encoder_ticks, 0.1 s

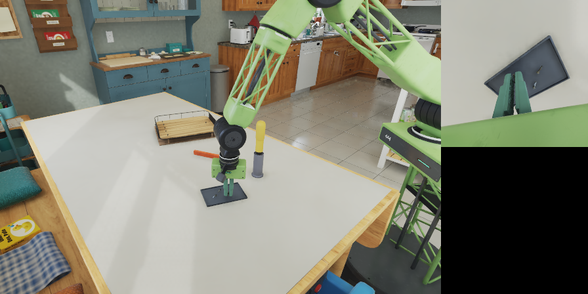R joints -10 52 104 0 24 -72, 848 138 14, 0 -1 -100, 99 -12 1, 6. Torso joints 651. Base. Camera 902 886 600, -3 -88 -47, -100 4 -1
1935,2641,3234,2044,2317,1229,6,651,0,0,2048

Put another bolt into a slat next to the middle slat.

1934,2641,3235,2045,2315,1139,0,651,0,0,2048
